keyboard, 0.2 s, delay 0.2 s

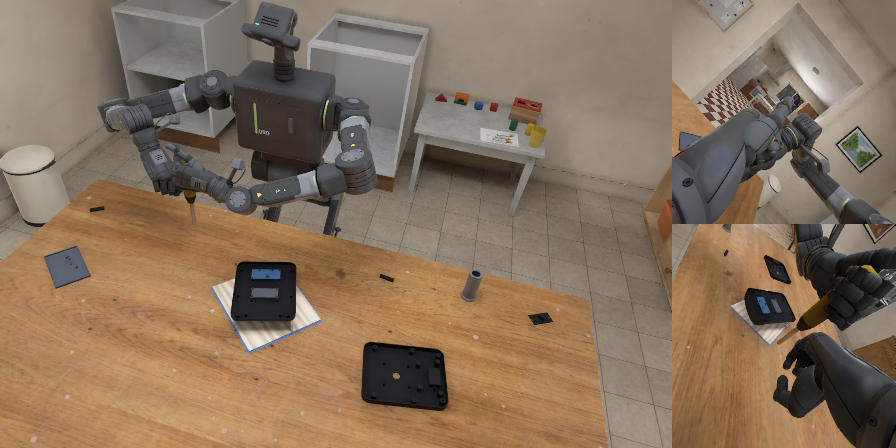R -408 900 1160, 0 100 -1, 69 0 -72, 3, tips 18 34 106, 18 60 108, 7 44 74, -10 41 65, -22 39 59. L -359 755 1153, -45 -10 89, 86 19 46, 0, tips 66 -95 80, 21 -37 70, 5 -33 67, -11 -36 71, -29 -44 73. Base. Camera 1126, 5 65 76, 100 -7 0

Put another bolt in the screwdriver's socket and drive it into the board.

R> d1 r1 w2 L> d1 r1 w2 B 1 0 0.0
